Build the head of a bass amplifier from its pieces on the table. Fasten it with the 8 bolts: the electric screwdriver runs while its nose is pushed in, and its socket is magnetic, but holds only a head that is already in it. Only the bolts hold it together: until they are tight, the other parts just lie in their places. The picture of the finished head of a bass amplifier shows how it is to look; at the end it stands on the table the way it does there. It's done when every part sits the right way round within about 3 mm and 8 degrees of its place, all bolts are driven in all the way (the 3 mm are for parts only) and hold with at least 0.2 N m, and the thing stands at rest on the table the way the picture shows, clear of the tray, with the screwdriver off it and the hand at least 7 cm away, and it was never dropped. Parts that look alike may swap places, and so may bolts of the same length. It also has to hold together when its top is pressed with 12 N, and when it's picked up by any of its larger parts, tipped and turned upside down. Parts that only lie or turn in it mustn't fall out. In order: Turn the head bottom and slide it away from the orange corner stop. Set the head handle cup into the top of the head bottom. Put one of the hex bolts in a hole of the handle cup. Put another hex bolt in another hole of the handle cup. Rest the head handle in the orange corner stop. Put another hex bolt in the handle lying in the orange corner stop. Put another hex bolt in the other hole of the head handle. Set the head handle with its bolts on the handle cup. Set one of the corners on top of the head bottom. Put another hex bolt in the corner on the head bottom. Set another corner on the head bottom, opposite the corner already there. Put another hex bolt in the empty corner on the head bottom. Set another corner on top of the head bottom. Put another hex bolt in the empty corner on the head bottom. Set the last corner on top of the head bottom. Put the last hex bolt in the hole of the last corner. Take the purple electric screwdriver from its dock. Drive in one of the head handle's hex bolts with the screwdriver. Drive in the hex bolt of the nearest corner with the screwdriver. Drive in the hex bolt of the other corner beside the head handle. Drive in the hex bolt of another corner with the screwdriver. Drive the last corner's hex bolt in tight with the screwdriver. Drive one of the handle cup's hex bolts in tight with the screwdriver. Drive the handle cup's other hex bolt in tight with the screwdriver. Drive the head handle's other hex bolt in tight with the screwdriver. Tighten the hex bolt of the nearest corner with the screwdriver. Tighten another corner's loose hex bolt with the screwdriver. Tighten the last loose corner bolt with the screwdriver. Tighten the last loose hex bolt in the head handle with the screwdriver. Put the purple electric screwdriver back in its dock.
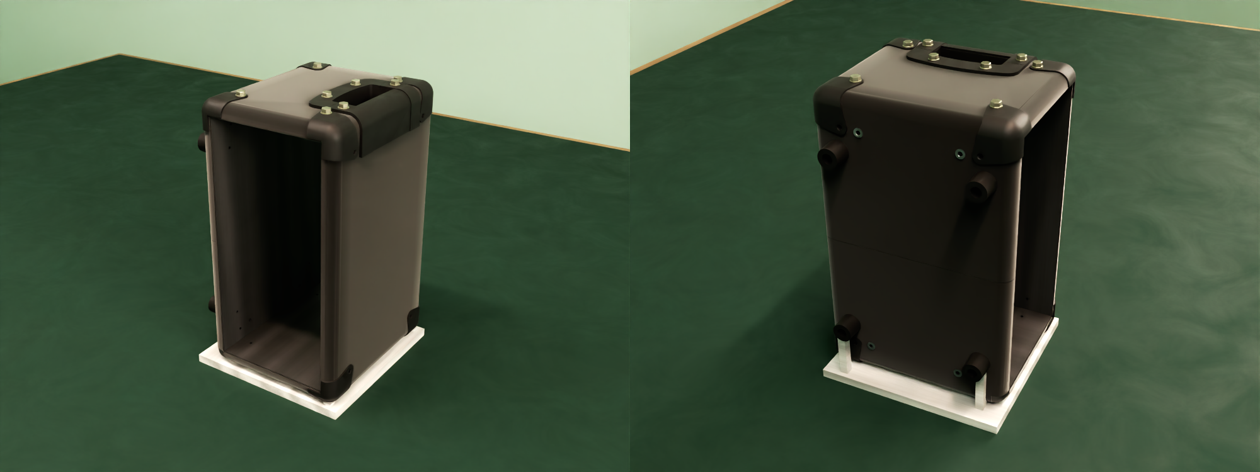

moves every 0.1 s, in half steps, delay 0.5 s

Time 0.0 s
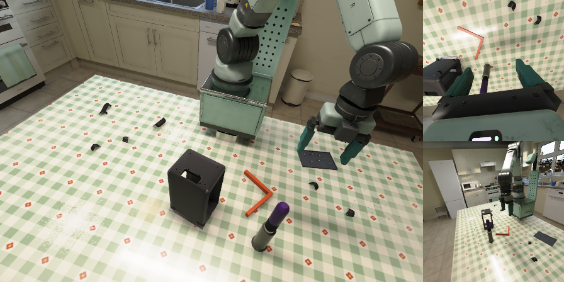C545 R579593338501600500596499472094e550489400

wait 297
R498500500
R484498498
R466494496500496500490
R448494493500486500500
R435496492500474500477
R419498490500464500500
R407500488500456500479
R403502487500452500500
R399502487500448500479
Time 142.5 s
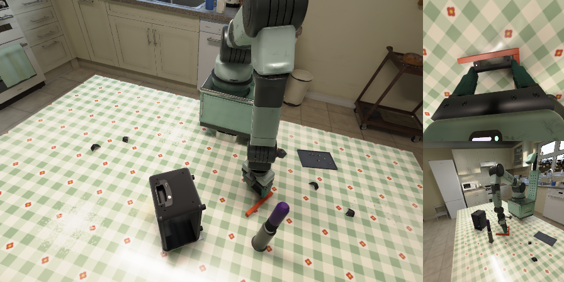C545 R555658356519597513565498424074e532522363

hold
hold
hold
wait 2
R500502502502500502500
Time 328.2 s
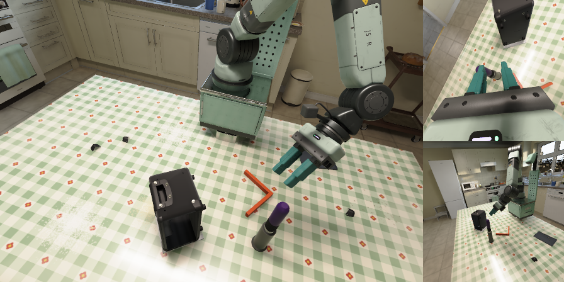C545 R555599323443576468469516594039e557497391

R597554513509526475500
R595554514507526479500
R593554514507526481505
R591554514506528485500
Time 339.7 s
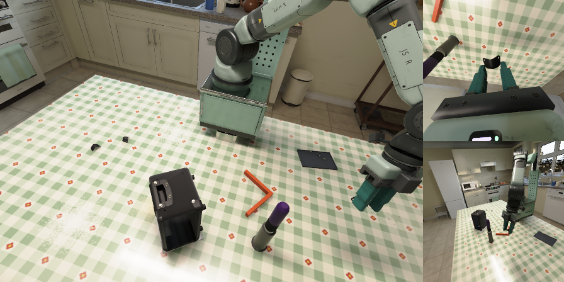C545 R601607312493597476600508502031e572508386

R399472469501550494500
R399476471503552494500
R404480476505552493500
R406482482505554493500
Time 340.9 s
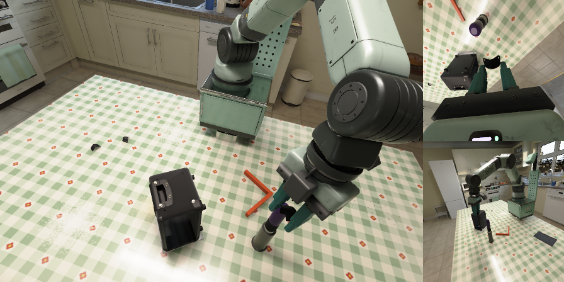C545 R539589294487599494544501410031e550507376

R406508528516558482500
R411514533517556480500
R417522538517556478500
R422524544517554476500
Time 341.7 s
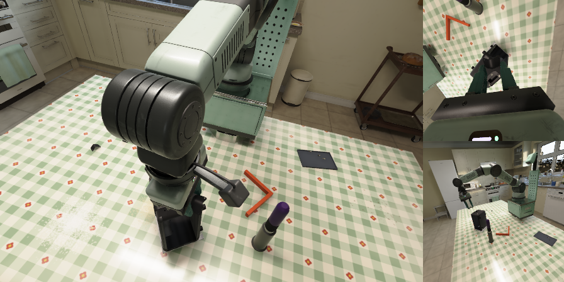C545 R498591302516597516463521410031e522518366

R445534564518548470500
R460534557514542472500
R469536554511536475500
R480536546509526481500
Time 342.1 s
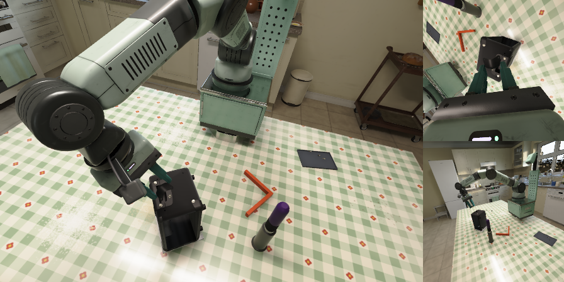C545 R482597313541590517437541434031e506522366

R490532533506516487500
R499530524503510492500
R502526518502506496500
R503516510
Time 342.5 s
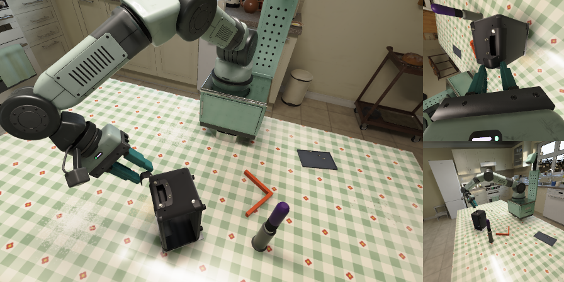C545 R471605327564576509431562463031e491527370

hold
hold
hold
hold
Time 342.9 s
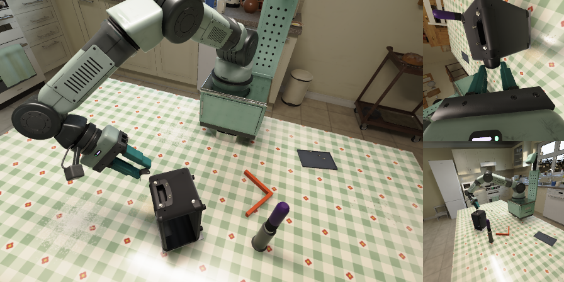C545 R470611333571570504433570474031e485529373

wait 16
R504504499
R517510492
R526514487
R519510490
R508504497
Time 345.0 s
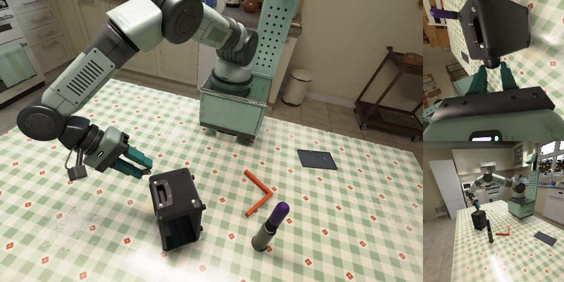C545 R470613334571570504433570474031e485530372

hold
hold
hold
hold
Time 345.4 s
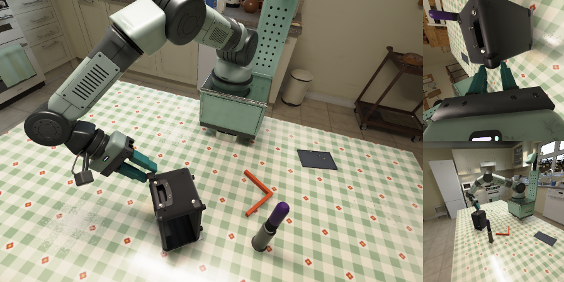C545 R473615333571570504433570475031e486530371

R500504498
R502506498
R504506499
hold
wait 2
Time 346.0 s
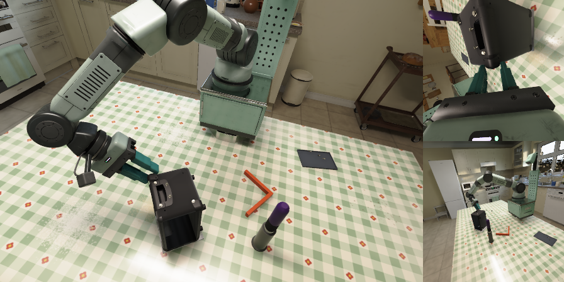C545 R474615333571570504433570474031e487530371

hold
hold
R500502500500500500514
R500502500500500500505
hold
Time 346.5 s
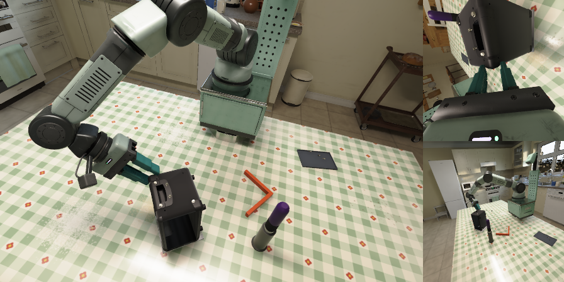C545 R474616332572570504433570474031e487530371

R500502500
hold
hold
hold
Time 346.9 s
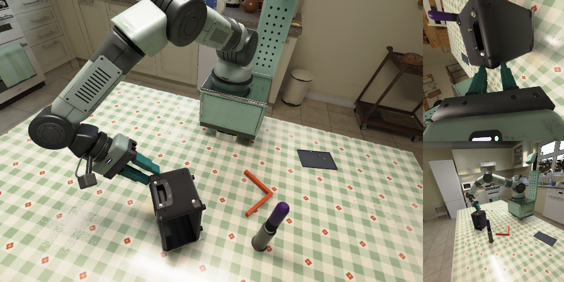C545 R474616332572569504434570474032e486530371

hold
hold
hold
hold
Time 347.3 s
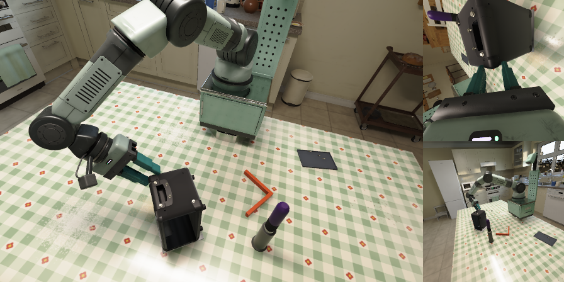C545 R474616332572570504433570474036e486531371

hold
hold
hold
hold
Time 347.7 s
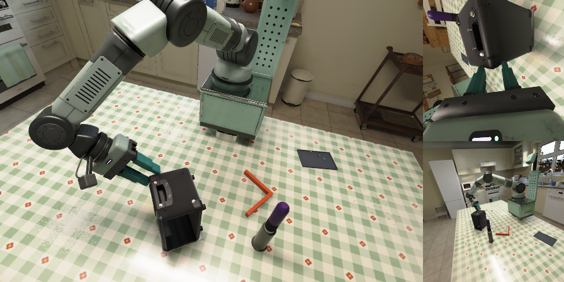C545 R474616332572570504433570474036e486530371

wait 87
R494494501
R485484506
R477466505500500498500
R477446503501500496500
R499428496501498490497
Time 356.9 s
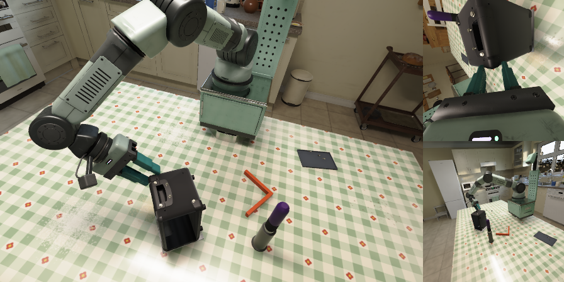C545 R474616332572570504433570474036e486530371

R532418486504496484500
R563424482507494479505
R585438481507492477500
R597458484509492479497
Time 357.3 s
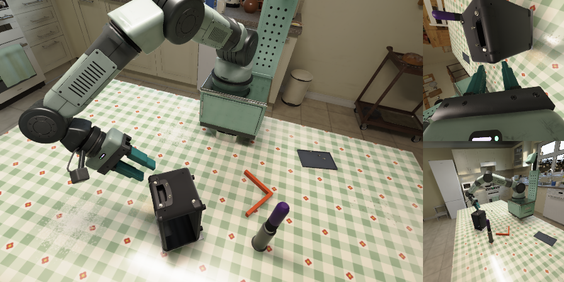C545 R471611333572569504434571475036e485530372

R601472487510492481500e531482494
R600482491510492481500e523484497
R603486495512492483500
R601492501514492488495
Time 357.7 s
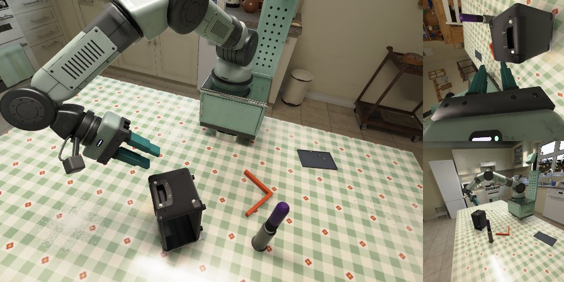C545 R479595330580560508444579475031e487525374

R602496503513490490500
R600498507513490492497
R602504509515488496500
R600510509514488500500
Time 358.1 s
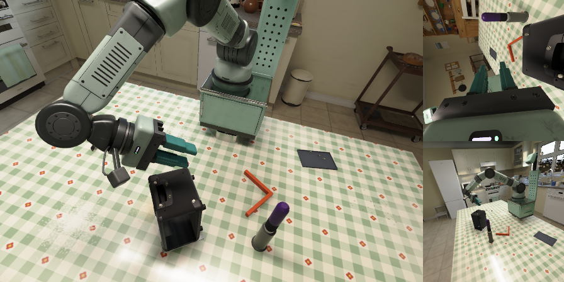C545 R501589328586547517457587478028e494521372

R603514511514488502500
R601518515512490504495
R604524519511488507500
R602528525511488511500
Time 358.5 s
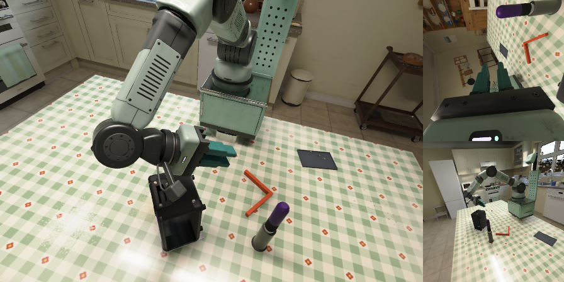C545 R523588329588539528464592485020e503519370

R593530528510488513500
R591530532508488517496
R592532538506486519500
R589534542503486523500
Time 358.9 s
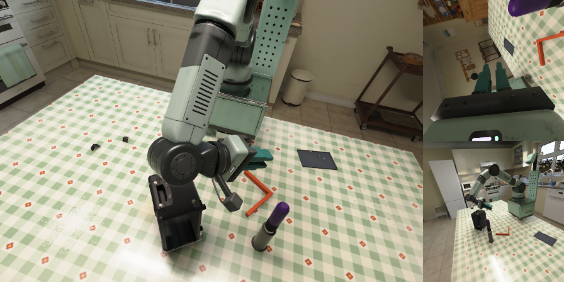C545 R545592332584537539464593491015e514518367

R585538543501486524500
R585542545499484526500
R581544547494486528500
R580544549490486529500
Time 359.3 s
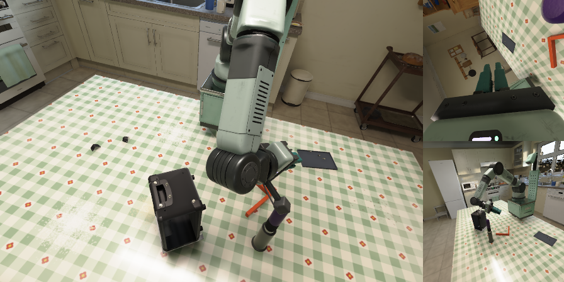C545 R566598338575543550454589493011e527517366

R577544546488484531500
R574544550486482530500
R568544551482482528500
R566546555479482525500
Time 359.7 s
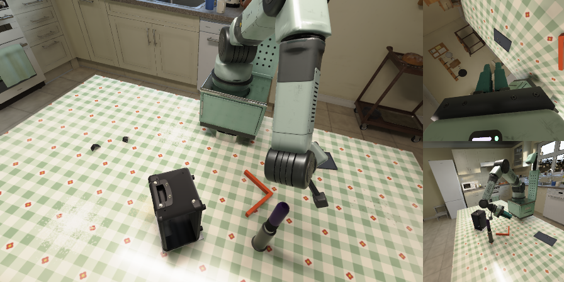C545 R584607348560555558440579488011e542515368

R565548559475482525500
R565550563473480525500
R561550562471480522500
R555552561469478518500
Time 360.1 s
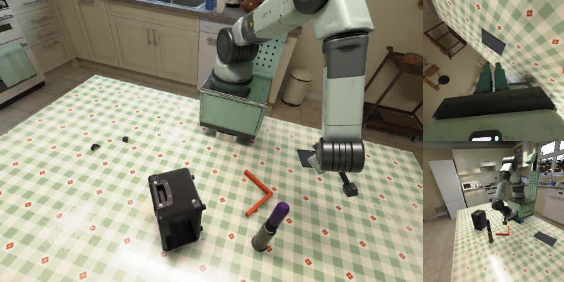C545 R601616358539571558427562473011e559513374

R551552561468476514500
R550554563466476512500
R552558565465474508500e582520601
R550560565465474504500e582528615
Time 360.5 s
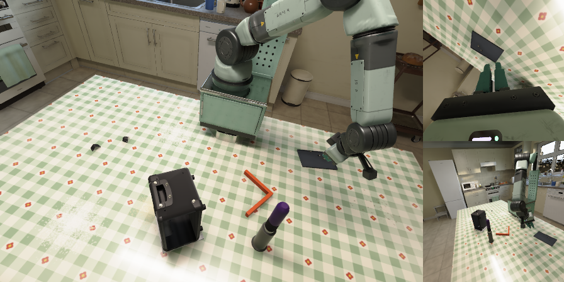C545 R615627371517586547423541452011e576513385

R544558562466472500500e570532616
R535556555470474496500e554534596
R525552544478480495500
R515544528486488496500
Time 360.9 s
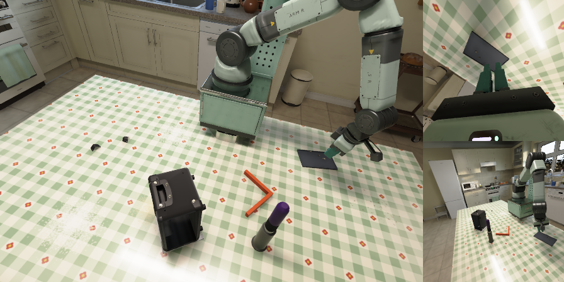C545 R626639385501596527430520432011e592514400

R508534519
R503522510498498500500
R501510504
hold
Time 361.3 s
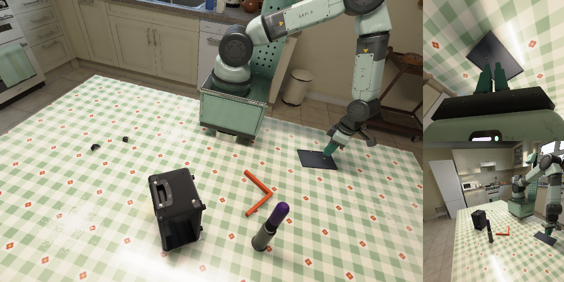C545 R634651397499600504445503417011e607521423

hold
hold
hold
hold
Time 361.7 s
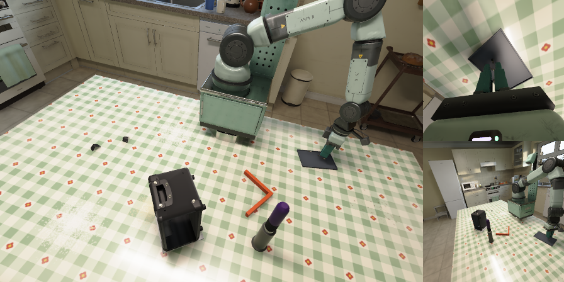C545 R636657401500600499448499415011e611526427

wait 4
R502502496
R515508490
R527516481500502500500
R527518481
R515510490500502500500
hold
hold
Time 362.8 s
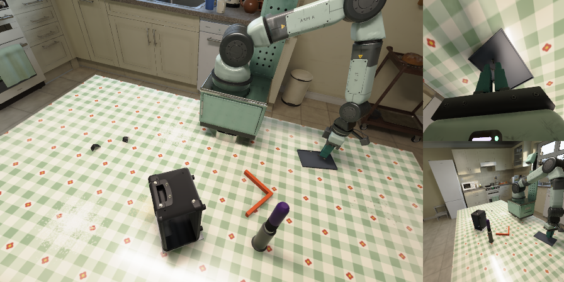C545 R636658401500600500448499415011e611526427

hold
hold
hold
R500504500
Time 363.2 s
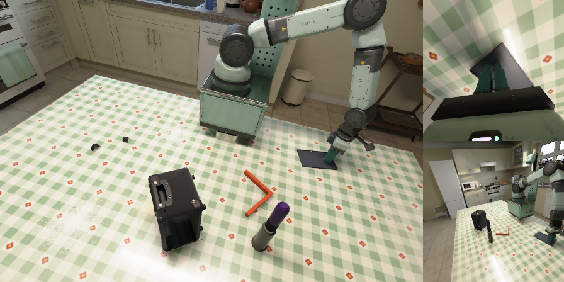C545 R641661397499600500447499415011e613531426

R500508500
R500508500
R500506500
R500504500
R500504502
R500504502
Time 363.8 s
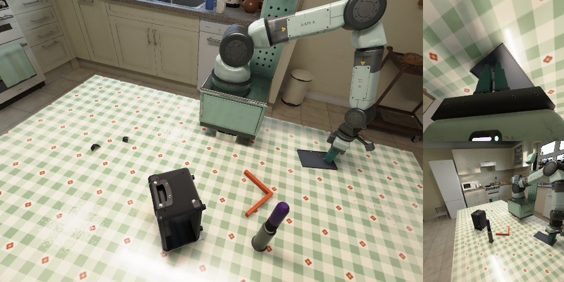C545 R641661397500600500447499415011e613531426

R498506500
hold
R500500500
hold
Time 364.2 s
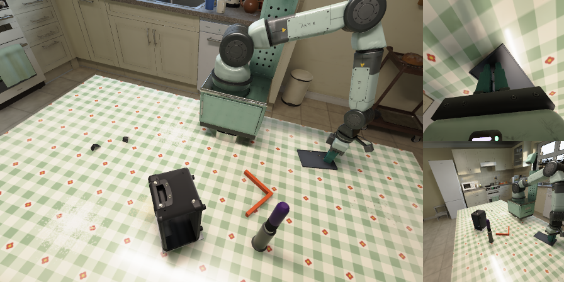C545 R641662397500600500447499415011e614532426

hold
hold
hold
hold
R500500500500500500488
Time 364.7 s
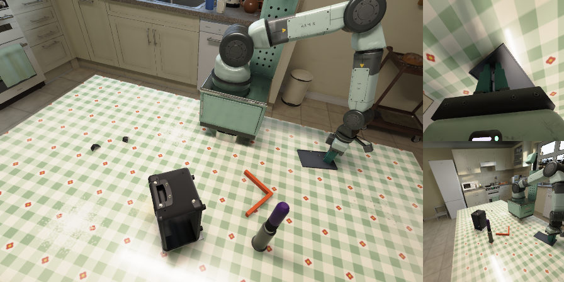C545 R641663398500600500447499415011e614533426

hold
hold
hold
hold
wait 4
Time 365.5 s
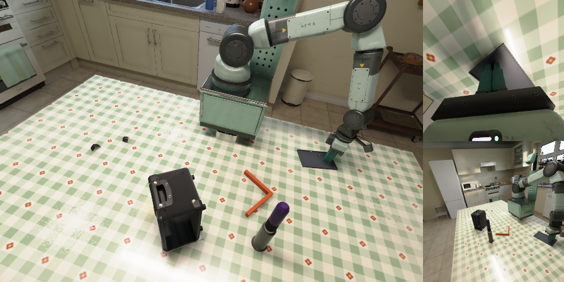C545 R641663398500600500447499415006e614533426

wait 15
R498494498
R497478496
R491460489504502501500
R481446473510504499500
R467438457514508500500
R452440449518510498500
R442444446521510495500
R435446443521510491500
R432448445520508488500
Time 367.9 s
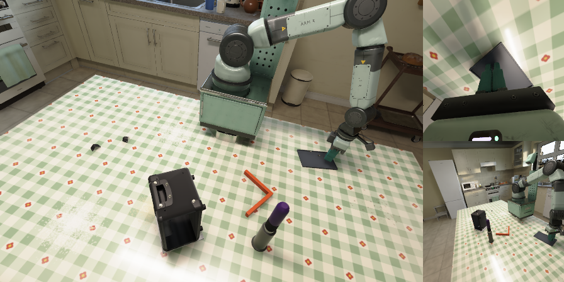C545 R640658397500600500446500416006e612529426

R428450446518508486500
R428454450516510484500
R428458450514510482500
R428460448511510479500
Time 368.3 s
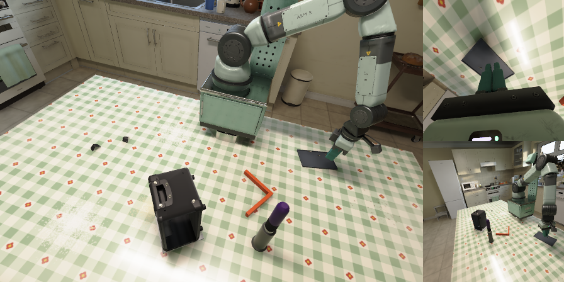C545 R631646386502599513441512420006e602519413

R425462454509512477500
R421464458505512474500
R419466459501512474500
R416468461499512474500
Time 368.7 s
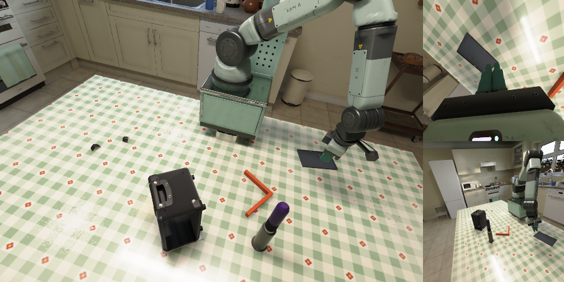C545 R615635375514596525438528427006e586510397

R412468460497512473500
R410468462493514473500
R410468462489514472500
R412470462485514472500
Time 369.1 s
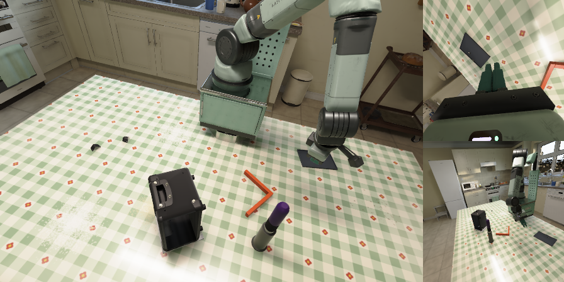C545 R599627365532590529439543434006e567504387

R410472462481516473500
R409476468479518475500
R403474469477520477500
R403474473472520480500e431500507
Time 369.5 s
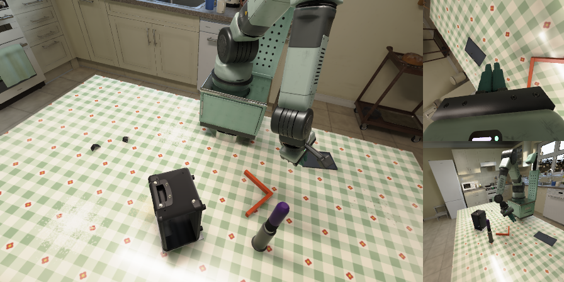C545 R580620356552582523442554438006e547500383

R397474471468522482500
R401478471468522484500
R399480471465524487500
R399480473461526491500
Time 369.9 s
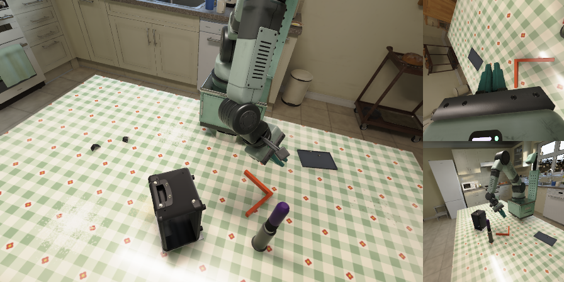C545 R561613348569572505446556438006e529499382

R398480475460528497500
R394482476460530501500
R392482480457532505500
R395484482457532509500
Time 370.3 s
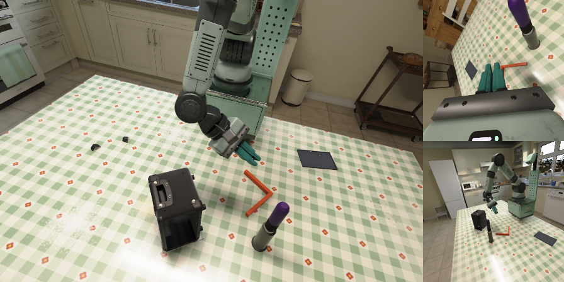C545 R539608342577560479443550435006e514499384

R397488483460532511500
R407494484466530512500e459524503
R425500486474526513500
R441508488480520512500
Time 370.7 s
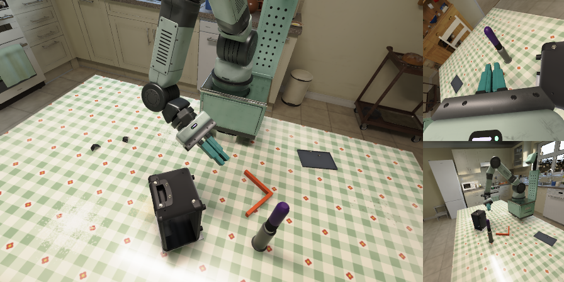C545 R517604337571546447431532435006e500501387

R461514487489512507500
R477516489
R489512493
hold
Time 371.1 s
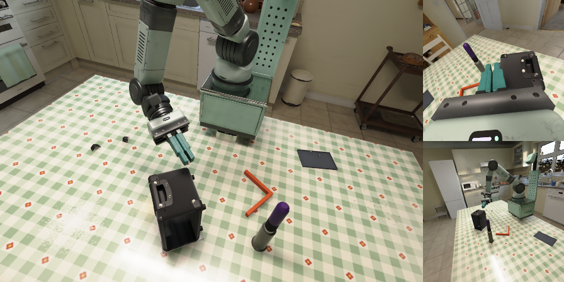C545 R495601333554532422416509446006e489506390

hold
hold
hold
hold
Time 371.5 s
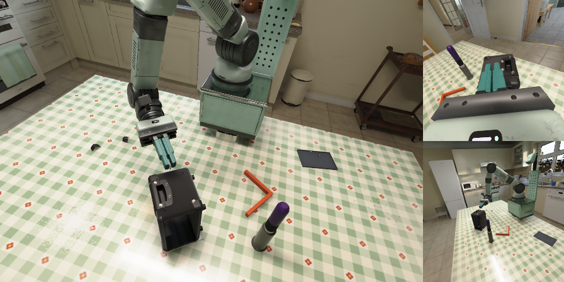C545 R486604331544527414411500455006e484510389

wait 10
R496500498
R483506490
R466514480
R461516477
R474510487e484514502
hold
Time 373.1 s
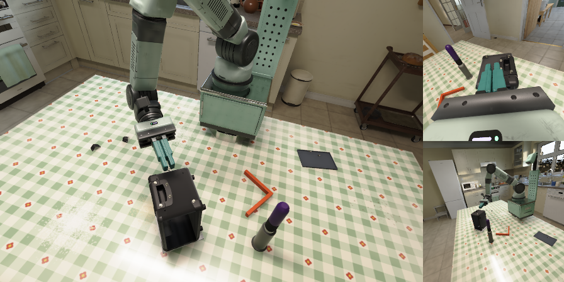C545 R486604330544527414411500455006e484511388

R498500500
hold
hold
hold
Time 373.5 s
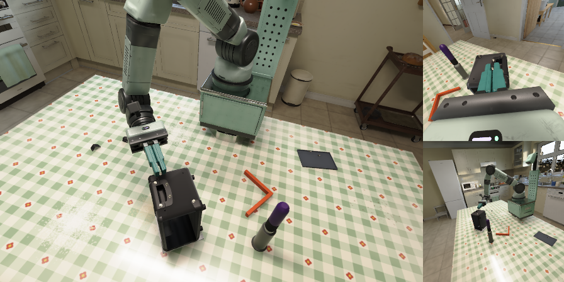C545 R480606327544527414411500454006e481514387

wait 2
R500502500498500500500
R500506500496500498500
R500508500495500495500e479516503
hold
R498502502498500498500
hold
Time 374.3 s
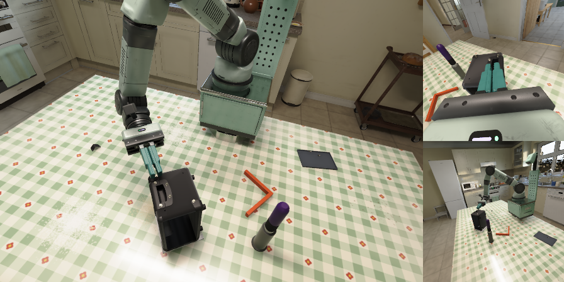C545 R479607326544527414411500455006e480515387

R500500500
R500500500
hold
hold
